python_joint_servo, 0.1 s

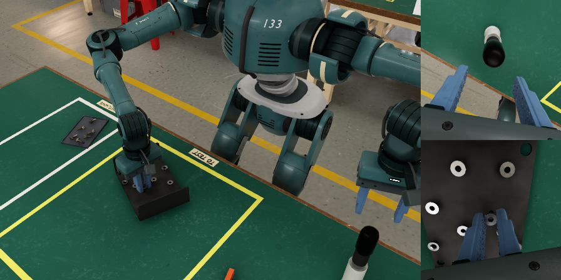R joints 79 26 -96 88 -100 79 -16, 478 -92 41, 0 0 -100, 98 -17 0, 15. L joints 129 82 -115 99 -83 103 -144, 387 470 261, 0 0 -100, 34 -94 0, 58. Torso joints 354. Base. Camera 964 535 867, -59 -47 -65, -62 79 -1
right.servo_j([1.371, 0.452, -1.673, 1.536, -1.744, 1.378, -0.283])
right.gripper.move(0.015)
left.servo_j([2.260, 1.433, -2.014, 1.725, -1.441, 1.796, -2.506])
left.gripper.move(0.058)
torso.move(0.354)
base.move(0.000, 0.000, 0.000)

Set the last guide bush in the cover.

right.servo_j([1.360, 0.450, -1.675, 1.526, -1.748, 1.366, -0.290])
right.gripper.move(0.000)
